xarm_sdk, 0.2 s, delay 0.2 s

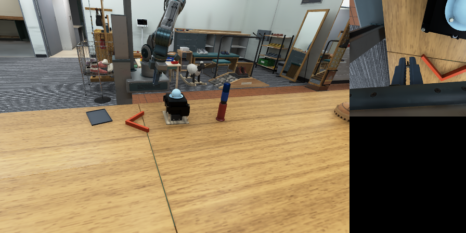R 0 -445 171, -11 22 -97, 12 -96 -23, 6. Base. Camera -184 -1333 458, 28 84 -47, 95 -29 6
arm.set_servo_cartesian([-0.3, -445.2, 170.8, -166.5, 4.5, 8.4])
arm.set_gripper_position(48)
base.move(0.0, 0.0, 0.0)

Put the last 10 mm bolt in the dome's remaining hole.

arm.set_servo_cartesian([86.0, -479.2, 166.9, -175.2, 16.3, 23.6])
arm.set_gripper_position(29)
base.move(0.1, -0.1, 0.0)
